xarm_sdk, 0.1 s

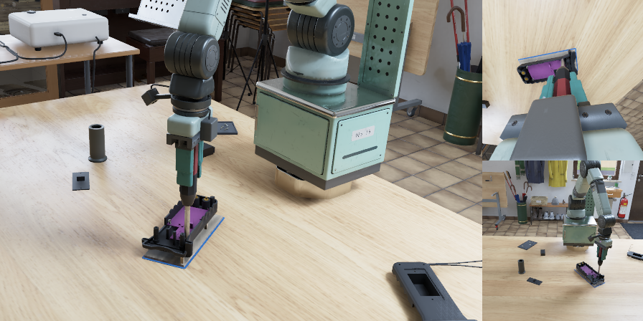R 444 98 931, 0 0 -100, 85 53 0, 30. Camera 1019 914 1405, -59 -70 -40, -78 63 6
arm.set_servo_cartesian([444.4, 98.0, 931.1, -179.8, 0.0, 121.8])
arm.set_gripper_position(267)

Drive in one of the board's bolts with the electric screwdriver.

arm.set_servo_cartesian([443.9, 97.3, 928.1, -179.9, 0.1, 121.8])
arm.set_gripper_position(2)
